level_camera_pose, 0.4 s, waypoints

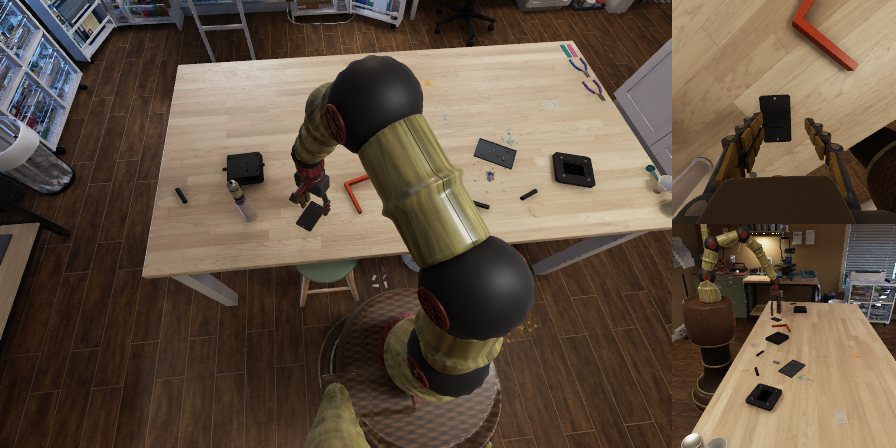R -62 883 472, 1 100 0, 86 -1 -51, 67. Base. Camera 957, 1 91 42, 100 -1 0
R484721368501600500586499449067 B500500500

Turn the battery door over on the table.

R485721368501600500586499449067 B500523499
